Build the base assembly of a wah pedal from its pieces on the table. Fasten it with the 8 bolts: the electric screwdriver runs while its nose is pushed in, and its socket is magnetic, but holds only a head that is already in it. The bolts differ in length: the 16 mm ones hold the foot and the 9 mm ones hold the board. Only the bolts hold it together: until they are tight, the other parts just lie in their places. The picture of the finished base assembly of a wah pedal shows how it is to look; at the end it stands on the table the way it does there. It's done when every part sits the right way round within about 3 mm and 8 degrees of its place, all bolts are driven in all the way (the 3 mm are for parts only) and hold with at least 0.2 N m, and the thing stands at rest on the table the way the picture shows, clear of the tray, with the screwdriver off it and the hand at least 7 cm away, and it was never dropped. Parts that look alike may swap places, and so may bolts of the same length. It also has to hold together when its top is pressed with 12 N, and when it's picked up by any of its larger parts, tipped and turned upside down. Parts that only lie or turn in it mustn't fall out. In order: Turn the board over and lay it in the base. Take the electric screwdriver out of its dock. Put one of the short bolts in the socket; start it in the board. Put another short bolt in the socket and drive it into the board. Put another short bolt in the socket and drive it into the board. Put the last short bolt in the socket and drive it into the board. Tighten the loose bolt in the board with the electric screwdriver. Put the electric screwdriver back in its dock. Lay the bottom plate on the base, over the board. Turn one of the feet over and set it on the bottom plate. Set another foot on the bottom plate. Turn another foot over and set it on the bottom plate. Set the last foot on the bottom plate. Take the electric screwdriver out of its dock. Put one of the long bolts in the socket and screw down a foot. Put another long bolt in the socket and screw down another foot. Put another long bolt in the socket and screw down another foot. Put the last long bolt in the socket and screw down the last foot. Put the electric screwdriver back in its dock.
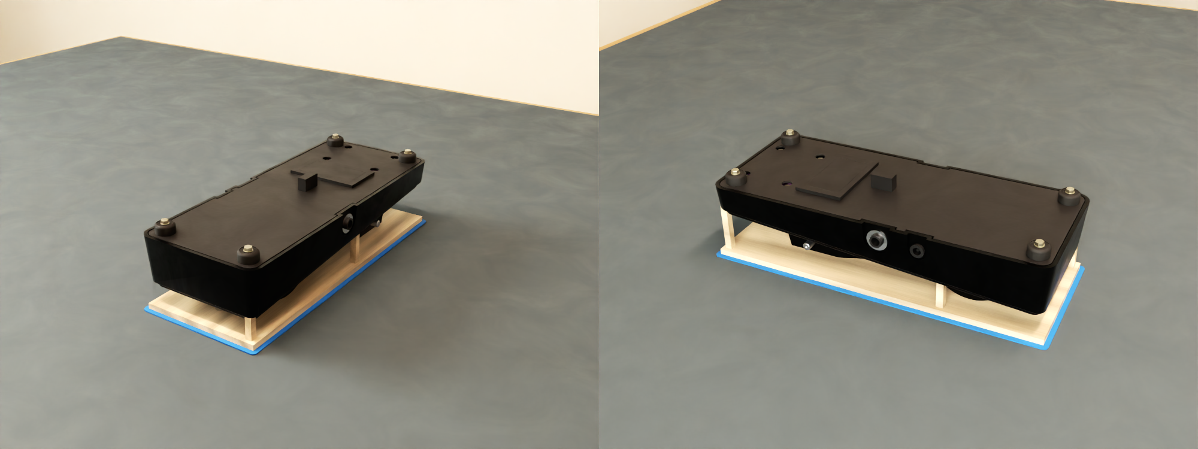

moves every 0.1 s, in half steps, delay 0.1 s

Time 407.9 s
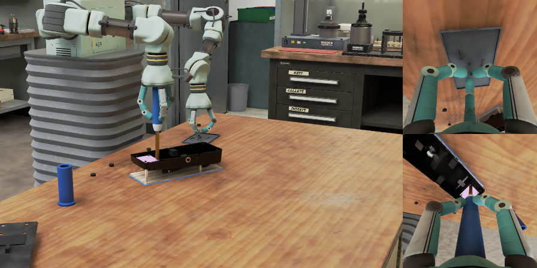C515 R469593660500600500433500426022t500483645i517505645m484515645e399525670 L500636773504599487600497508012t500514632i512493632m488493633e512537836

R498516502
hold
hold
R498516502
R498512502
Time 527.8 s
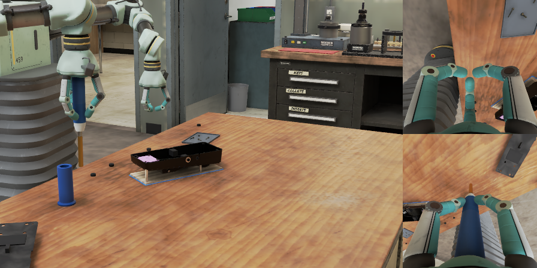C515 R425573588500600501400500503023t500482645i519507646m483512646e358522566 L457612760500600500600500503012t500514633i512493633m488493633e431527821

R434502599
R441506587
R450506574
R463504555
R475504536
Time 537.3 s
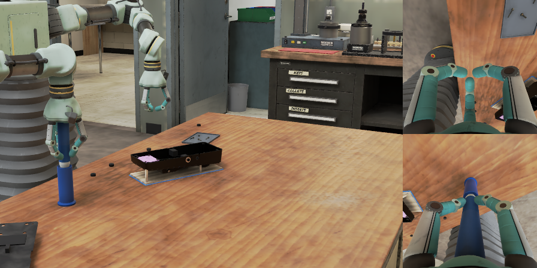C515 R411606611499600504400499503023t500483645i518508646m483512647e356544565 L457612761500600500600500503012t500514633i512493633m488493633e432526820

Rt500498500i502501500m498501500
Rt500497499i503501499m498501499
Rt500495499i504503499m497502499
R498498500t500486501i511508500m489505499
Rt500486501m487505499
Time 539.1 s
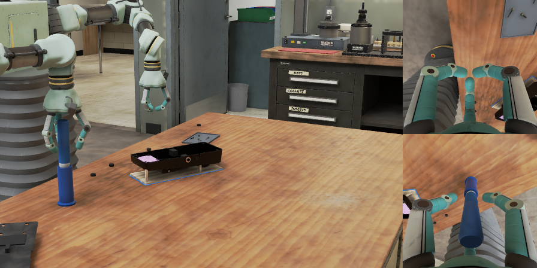C515 R411597611499600503400499503056t500464646i531517646m469518646e357538565 L457612760500600500600500503012t500514633i512493633m488493633e432526820

R498394502
R498408500
R498430500
R498452500
R498474502
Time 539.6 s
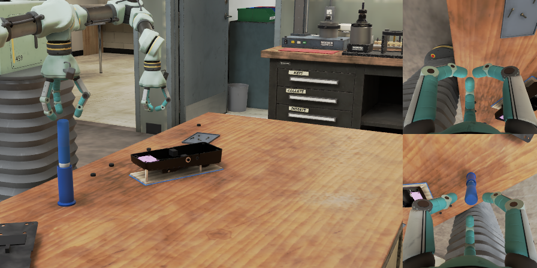C515 R412577611499600503400499503056t500464646i531517646m469518646e358529565 L457612761500600500600500503012t500514633i512493633m488493633e432526820

hold
hold
hold
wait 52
R496498498t500503500i496498500m503498500
R495498492500508500500t500511500i490495500m510494500
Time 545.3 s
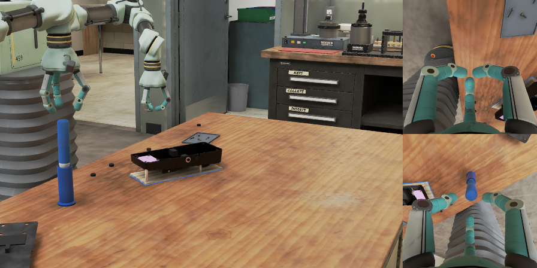C515 R412575611499600503400499503055t500465646i530517646m469518646e358528566 L457612760500600500600500503012t500514633i512493633m488493633e432526820

R491498483500516500500
R487498469500532500500t500503500i495497499m505497499
R482498454502546502500t500511496i484491493m516491493
R475498438502562502500t500521491i474485485m526485486
R472498427502574502500t500525488i471483481m529483482
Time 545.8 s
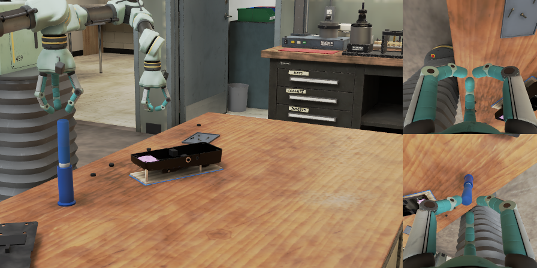C515 R409575604499600504404498528013t500483643i511506641m489507641e351530564 L457612761500600500600500503012t500514633i512493633m488493633e432526820

R470500421502580504500t500516493i482490489m518490489
R468500421502582504500t500486507i516510509m485510509
R470504421501582506500
R474510424500582504500
R478522426499582506500t500496501i507505503
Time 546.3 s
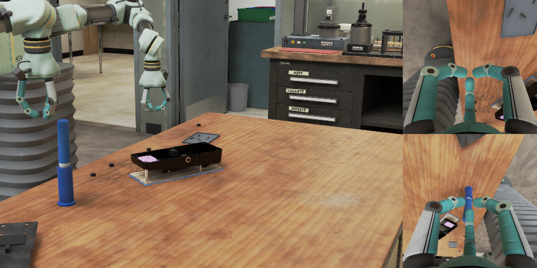C515 R403576587499600506438495578027t500478646i519510645m482510646e338532562 L457612760500600500600500503012t500514633i512493633m488493633e432526820

R482532428499582506500
R486540429501582506500
R490546431501582506500
R490548431501582506500t500498500
R492550433499582506500t500498501
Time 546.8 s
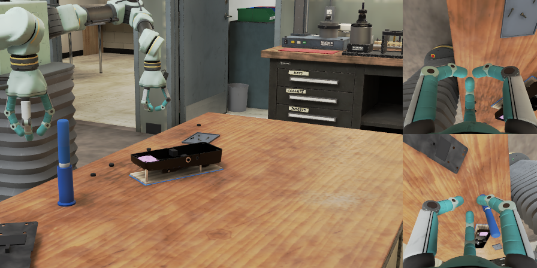C515 R400585571498600508495492600031t500477646i520512646m480511647e331535562 L457612760500600500600500503012t500514633i512493633m488493633e432526820

R492550433499582506500
R492550433499582506500
R490548433499582508500
R490548433499582508500
R490548433499582508500
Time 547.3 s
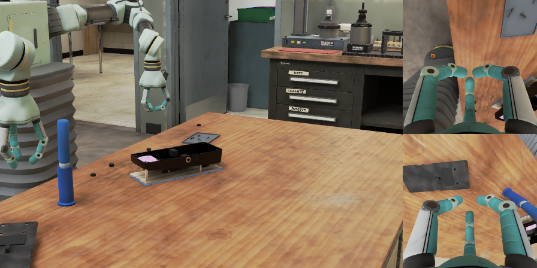C515 R399596556498600509554493584032t500476647i520512646m479511647e330539562 L457612760500600500600500503012t500514633i512493633m488493633e432526820

R490550433499582508500e514512501
R492550433499580508500
R493550437499580508500
R493546443499572508500
R492538451499564506500
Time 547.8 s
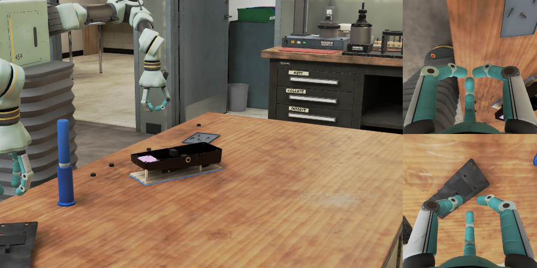C515 R397608542497599511592498538032t500476647i520512646m479511647e334542562 L457612760500600500600500503012t500514633i512493633m488493633e432525820

R493526463500546504500
R494516473500532504500
R497506488500516502500
R498500496
hold
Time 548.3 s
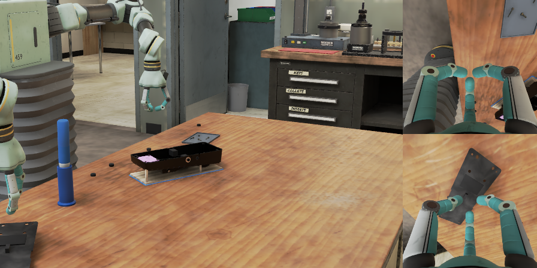C515 R396612536497599512599501516032t500476647i520512646m479511647e336544563 L457612760500600500600500503012t500514633i512493633m488493633e432525820

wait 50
R498498502
R500504500
R500512496
R505528492
R505542488498502500500
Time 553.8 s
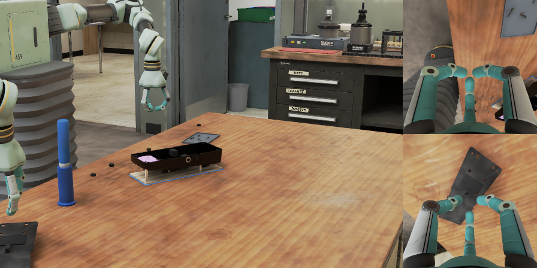C515 R397613536497599512599501516032t500476647i520512646m479511647e337545563 L457612760500600500600500503012t500514633i512493633m488493633e432525820

R507556487
R507562485
R505560486
R505552490
R502536496
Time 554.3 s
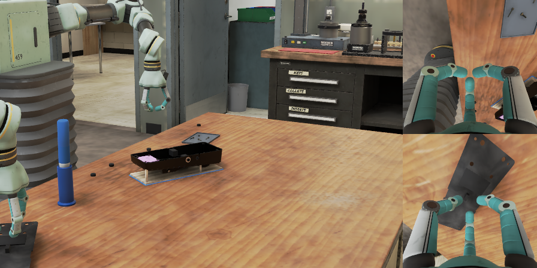C515 R398626532497599512599501515032t500476647i520512646m479511647e343552564 L457612760500600500600500503012t500514633i512493633m488493633e432525820

R500522500
hold
hold
hold
hold
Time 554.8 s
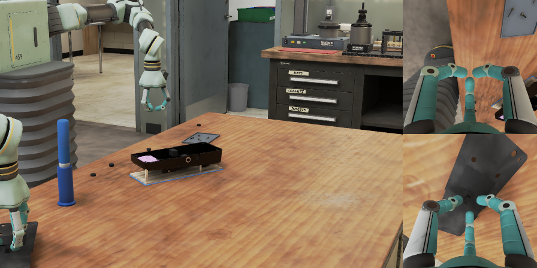C515 R399630532498599511599501515032t500476647i520512646m479511647e344553565 L457612760500600500600500503012t500514633i512493633m488493633e432525820

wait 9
R498498502
R498504502500500498500
R498508502
R498510504
R498508504
R498508504
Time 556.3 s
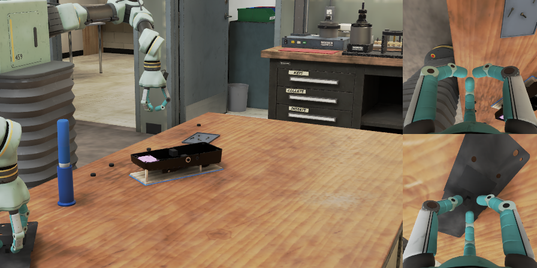C515 R398632532498599511599500515032t500476647i520512646m479511647e344554565 L457612760500600500600500503012t500514633i512493633m488493633e432525820

R498508502
R498508502
R498508502
R498496502
hold
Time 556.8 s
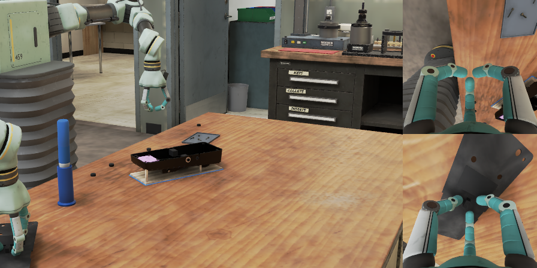C515 R399633532499599512599500515031t500476647i520511645m479511647e345555565 L457612761500600500600500503012t500514633i512493633m488493633e432525820

hold
hold
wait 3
Rt500502500i499500501m502499500
R498498502t500506500i496498500m504498500
R498500502500498500500m505498500
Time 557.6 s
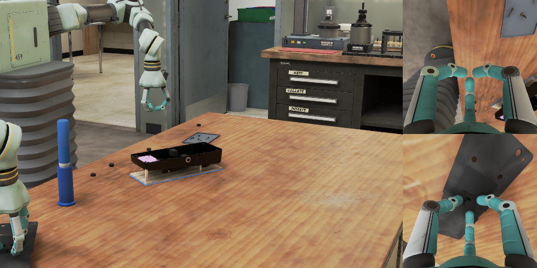C515 R398633532498599511599500515029t500478647i520512647m481511647e344555565 L457612760500600500600500503012t500514633i512493633m488493633e432525820

Rt500506500i495497500m505498500
Rt500506500i496497500m505498500
R500498502t500506500i496497500m504497500
R500500504t500500499i495497500m504497500
Ri495498500m505497500
